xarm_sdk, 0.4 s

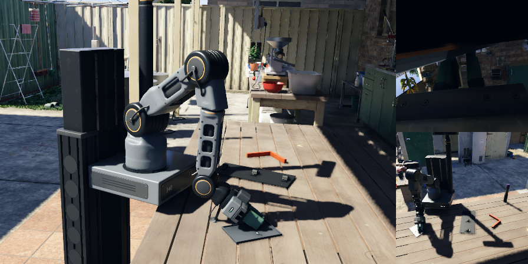R 470 -20 25, 81 22 -54, -27 96 -1, 15. Base. Camera 817 -1078 571, -45 86 -25, 88 47 3
arm.set_servo_cartesian([469.6, -19.5, 25.4, -179.5, 57.6, -163.9])
arm.set_gripper_position(137)
base.move(0.0, 0.0, 0.0)

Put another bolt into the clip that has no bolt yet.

arm.set_servo_cartesian([467.4, -19.7, 22.5, -179.3, 57.1, -163.9])
